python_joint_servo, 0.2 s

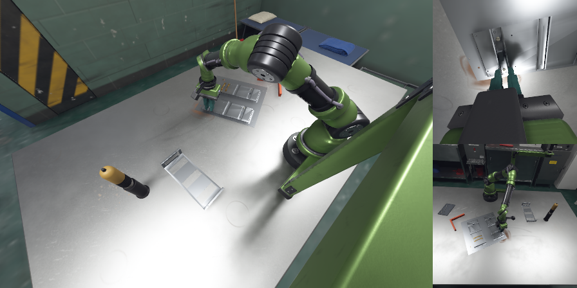R joints -54 53 -54 94 28 69 29, 443 134 30, 1 -2 -100, -89 -45 0, 16. Camera 31 455 531, 39 -35 -85, -66 -75 0
arm.servo_j([-0.938, 0.922, -0.939, 1.640, 0.495, 1.197, 0.509])
arm.gripper.move(0.016)

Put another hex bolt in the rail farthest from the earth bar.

arm.servo_j([-0.940, 0.915, -0.945, 1.634, 0.482, 1.210, 0.512])
arm.gripper.move(0.026)
